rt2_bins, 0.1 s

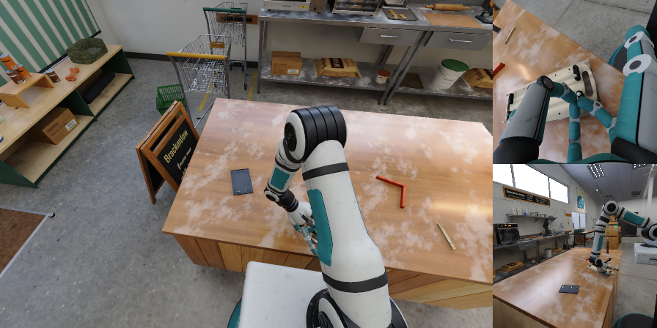R 392 -30 51, -23 -73 -64, 20 61 -77, 5, tips 0 -9 131, 103 -33 137, 7 9 132, -7 9 132, -103 -33 137. Base. Camera 17 199 900, 61 9 -78, 15 -99 0

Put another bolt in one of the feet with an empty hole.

0 128 128 127 128 128 128 250 128 128 128 128 128 128 128 128 128 128 128 128 128 128 128 128 128 128
